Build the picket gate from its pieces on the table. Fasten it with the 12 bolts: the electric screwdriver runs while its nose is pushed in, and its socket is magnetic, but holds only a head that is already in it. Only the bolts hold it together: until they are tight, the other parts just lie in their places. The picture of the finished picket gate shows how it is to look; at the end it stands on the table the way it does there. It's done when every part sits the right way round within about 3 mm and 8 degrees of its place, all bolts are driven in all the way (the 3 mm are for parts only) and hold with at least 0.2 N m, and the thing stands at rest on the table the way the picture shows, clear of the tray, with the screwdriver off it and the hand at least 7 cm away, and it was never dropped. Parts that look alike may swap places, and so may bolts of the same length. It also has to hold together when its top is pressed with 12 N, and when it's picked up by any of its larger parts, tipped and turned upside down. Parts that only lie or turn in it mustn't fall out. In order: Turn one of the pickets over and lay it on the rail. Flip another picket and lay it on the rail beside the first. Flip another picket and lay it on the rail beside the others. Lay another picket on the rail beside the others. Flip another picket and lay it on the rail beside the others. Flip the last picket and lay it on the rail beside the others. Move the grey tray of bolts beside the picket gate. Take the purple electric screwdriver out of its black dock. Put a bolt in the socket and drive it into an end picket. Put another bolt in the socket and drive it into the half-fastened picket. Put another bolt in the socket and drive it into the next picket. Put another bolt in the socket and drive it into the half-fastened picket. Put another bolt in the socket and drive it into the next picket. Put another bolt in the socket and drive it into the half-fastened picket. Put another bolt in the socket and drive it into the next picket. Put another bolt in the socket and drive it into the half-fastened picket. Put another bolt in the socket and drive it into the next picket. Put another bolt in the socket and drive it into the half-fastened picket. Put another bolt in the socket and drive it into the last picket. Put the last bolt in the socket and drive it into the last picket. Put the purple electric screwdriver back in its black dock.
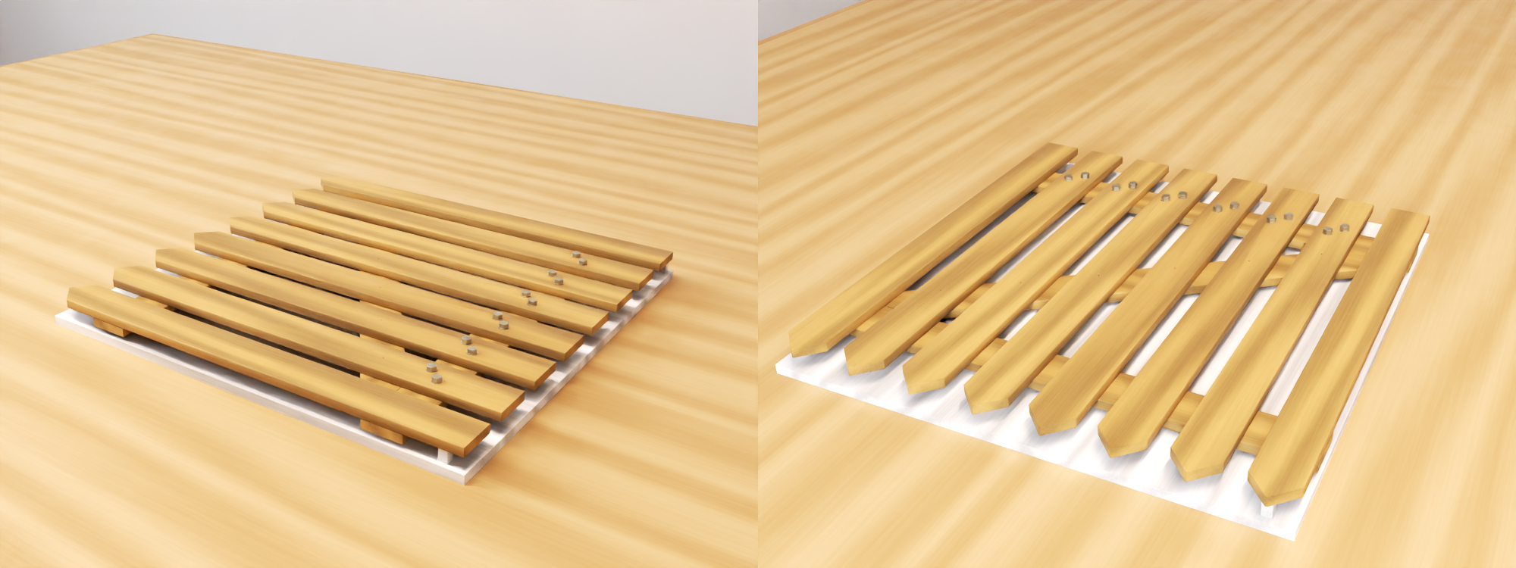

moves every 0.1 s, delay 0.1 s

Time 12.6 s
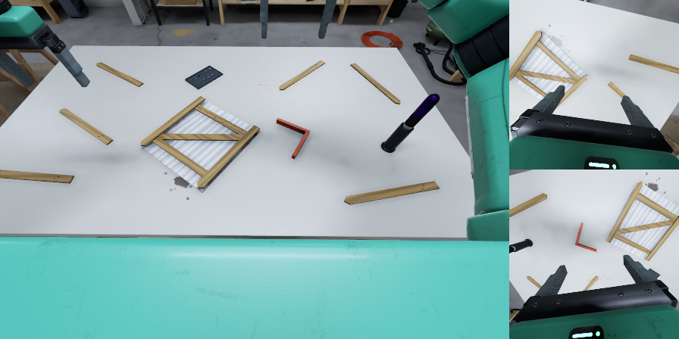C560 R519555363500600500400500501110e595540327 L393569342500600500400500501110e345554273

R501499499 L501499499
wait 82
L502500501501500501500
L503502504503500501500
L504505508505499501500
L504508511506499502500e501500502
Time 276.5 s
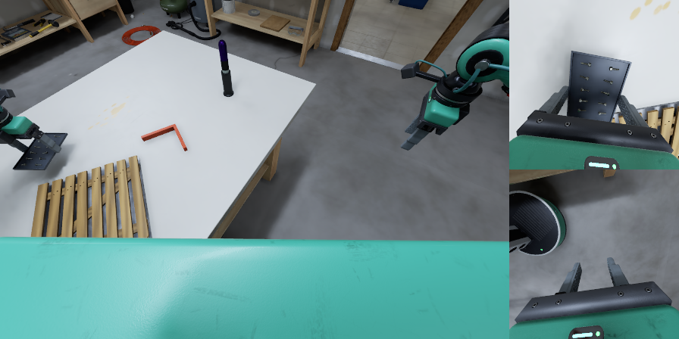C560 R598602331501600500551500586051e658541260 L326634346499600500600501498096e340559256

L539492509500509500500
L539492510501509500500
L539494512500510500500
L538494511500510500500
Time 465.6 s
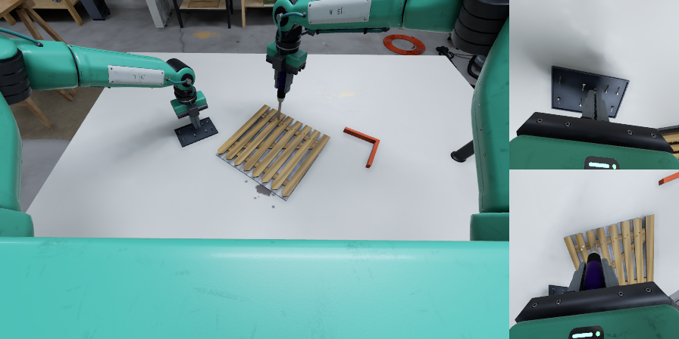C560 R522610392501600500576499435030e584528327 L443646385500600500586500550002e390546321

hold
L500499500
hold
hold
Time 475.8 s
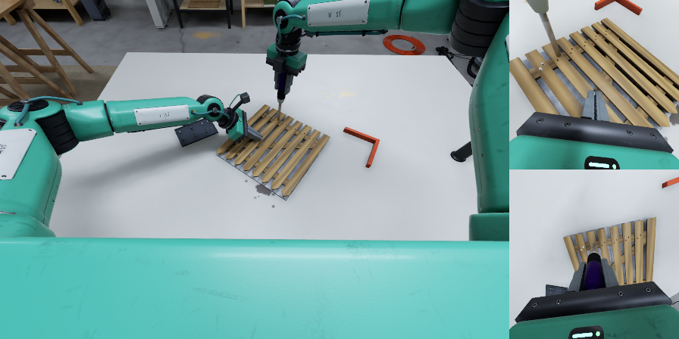C560 R522611392501600500579499439029e583529328 L504644368571570506508501400002e389578318

R500493499501499500500
R500488499
R500485499
R500487499
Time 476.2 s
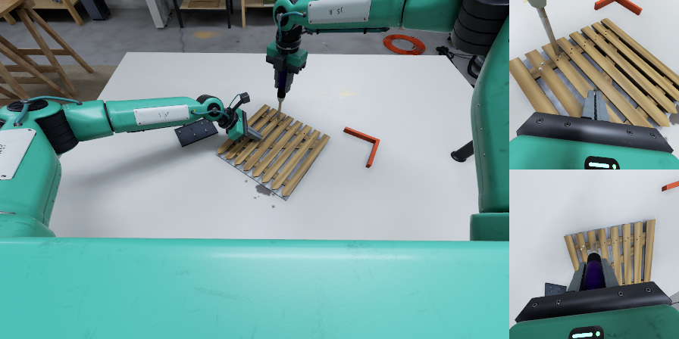C560 R522609392501600500580499440029e583527327 L504644367571570506508500400002e388578318

R500492499
R501496499
hold
hold
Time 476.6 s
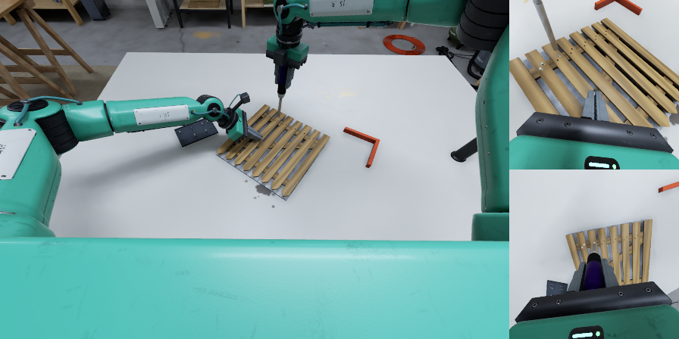C560 R522606392501600500580499440029e584526327 L504644367571570506508500400002e388578318

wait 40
R500498499 L500502499
R499496496500497500500 L501500499
R499493493500492500500 L501498499500500500500
R497487486500484500500 L502492498500500496500
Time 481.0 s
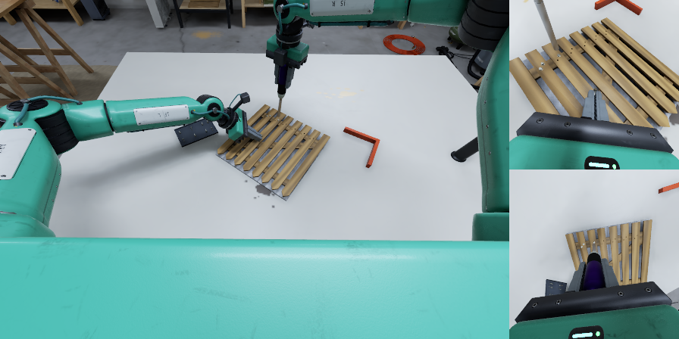C560 R522605391501600500582499443029e584525326 L504644367571570506508500400002e388578318

R495481479500477500500 L504486497501500491500
R492476474500471500500 L506483495501500484500
R491474471500467500500 L509481493502500477500
R491473471500465500500e508488493 L510479492502500473500
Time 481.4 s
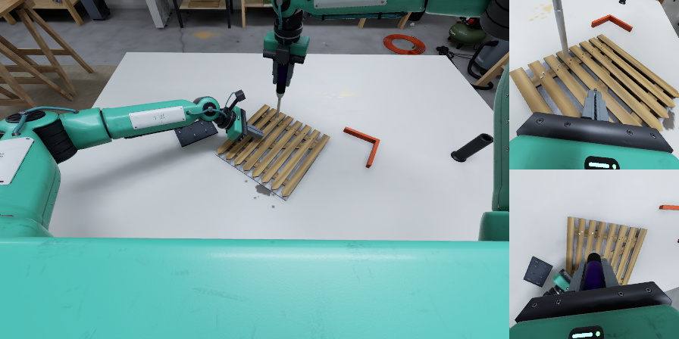C560 R519598383501600501597499476029e587521324 L506638366581558507508500400002e385583315

R491473471499465500500 L512477491502500472500
R492472470499465500500 L512476491502500475500
R492473469500465501500 L511477491502499480500
R492477472500467501500 L509481492502499488500
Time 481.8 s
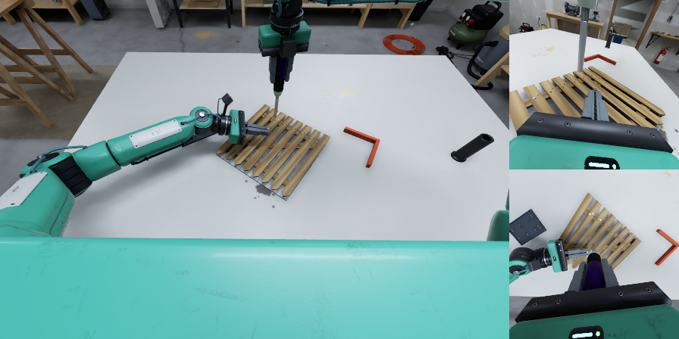C560 R516587371501600501596499527029e592516320 L511629363597525508508500400002e384604303

R492483475499471500500 L508487493501500494500
R494492482499478500500e500498499 L505492496500500497500
R496500488500486500500
R499504493500493500500
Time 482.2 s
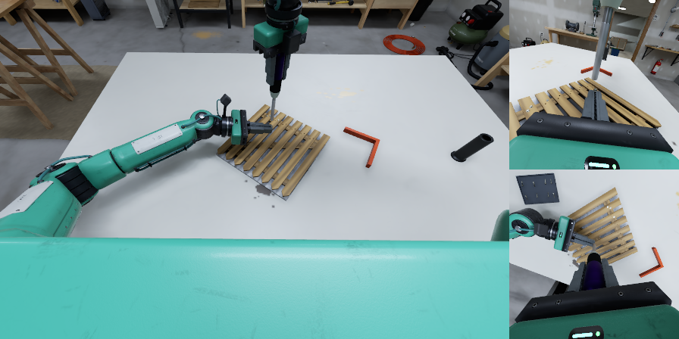C560 R512581362500600500580500561029e594514319 L513624361598516509509500400002e385610300

R500505496
R500504498
hold
hold
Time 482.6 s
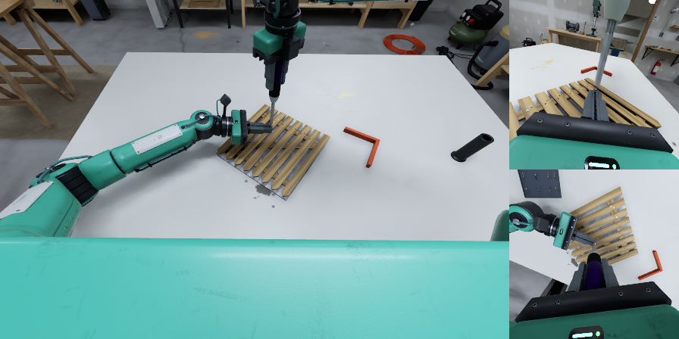C560 R512584361500600500577500564029e594515319 L513625361598516509509500400002e385610299

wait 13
R501499499
R501501499
R502503499
R502504499
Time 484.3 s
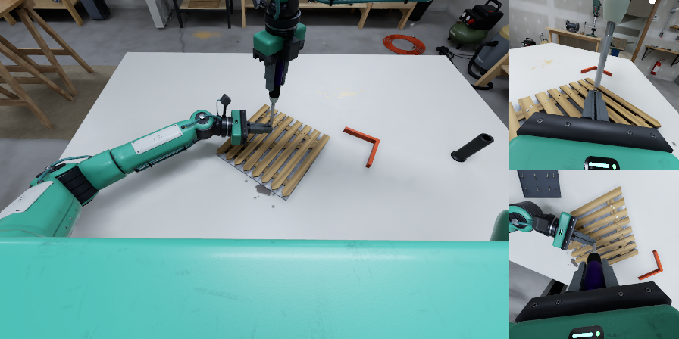C560 R512584361500600500577500563029e595515319 L513625361598516509509500400002e385610299

R502504499
R501503498
hold
hold
